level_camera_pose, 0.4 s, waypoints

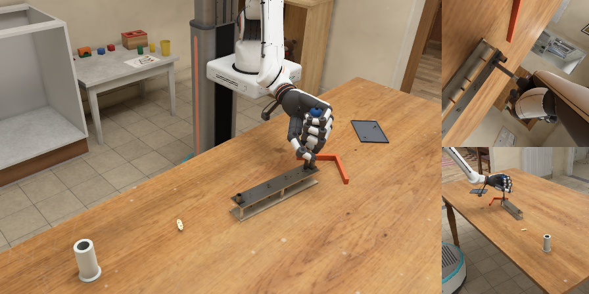R 224 559 829, -24 19 -95, 96 20 -20, 0, tips 49 92 145, 29 58 91, 8 55 93, -14 50 87, -30 48 83. Base. Camera 717, 1 55 84, 100 -1 0
R556640457476519405596520480000t500500500i500500500m500500500r500500500l500500500 B500500500

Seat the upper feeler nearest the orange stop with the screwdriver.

R557640455476520405596518479000t500501500i500509494m499508491r498508490l499507487
